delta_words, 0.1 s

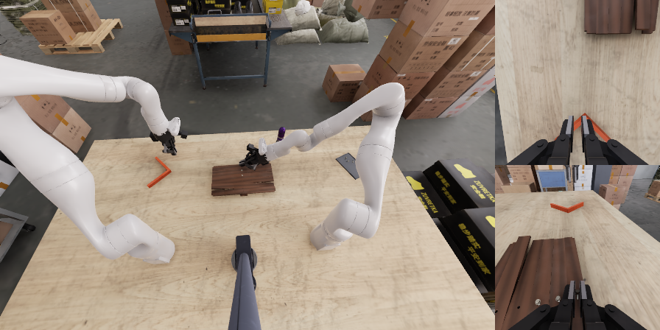R -19 759 529, -81 59 5, 7 1 100, 6. L -350 664 534, 0 100 0, 8 0 -100, 11. Camera 814, 0 83 56, 100 0 0

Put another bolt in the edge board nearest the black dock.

R left 1 down 3 close 6
